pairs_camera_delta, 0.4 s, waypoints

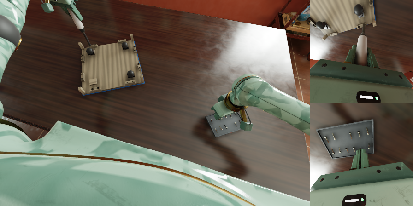R 267 54 563, 0 44 90, -93 32 -16, 3. L -362 -398 615, 9 15 98, -96 -26 13, 30. Base. Camera 1322, 0 -44 -90

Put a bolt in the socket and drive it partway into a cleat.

R: position x=+0 y=+0 z=+0 grip=+3 | L: position x=+0 y=-2 z=-3 rotation rx=+0.1 ry=+0.0 rz=+0.0 grip=-30
